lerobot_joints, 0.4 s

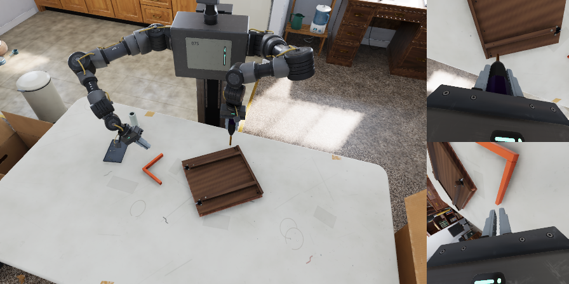R joints 77 61 -105 104 -37 19 -48, 458 -274 82, 1 67 -74, 2 -74 -67, 8. L joints 113 21 -109 128 -68 10 16, 407 142 225, 0 0 -100, 0 -100 0, 33. Torso joints 733. Base. Camera 1305 149 1166, -64 -7 -76, -11 99 1
{"right_j1.pos": 76.9, "right_j2.pos": 61.4, "right_j3.pos": -104.9, "right_j4.pos": 104.1, "right_j5.pos": -37.5, "right_j6.pos": 18.9, "right_j7.pos": -48.1, "right_grip.pos": 7, "left_j1.pos": 112.6, "left_j2.pos": 20.5, "left_j3.pos": -109.5, "left_j4.pos": 128.5, "left_j5.pos": -68.0, "left_j6.pos": 9.5, "left_j7.pos": 16.3, "left_grip.pos": 30, "t1.pos": 733.0, "forward.pos": 0.0, "left.pos": 0.0, "turn_left.pos": 0.0}

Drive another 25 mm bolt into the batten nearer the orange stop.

{"right_j1.pos": 80.9, "right_j2.pos": 63.1, "right_j3.pos": -104.9, "right_j4.pos": 102.0, "right_j5.pos": -55.3, "right_j6.pos": 6.9, "right_j7.pos": -12.7, "right_grip.pos": 8, "left_j1.pos": 110.6, "left_j2.pos": 27.2, "left_j3.pos": -112.7, "left_j4.pos": 134.6, "left_j5.pos": -68.0, "left_j6.pos": 4.3, "left_j7.pos": 14.6, "left_grip.pos": 0, "t1.pos": 736.4, "forward.pos": 0.0, "left.pos": 0.0, "turn_left.pos": 0.0}
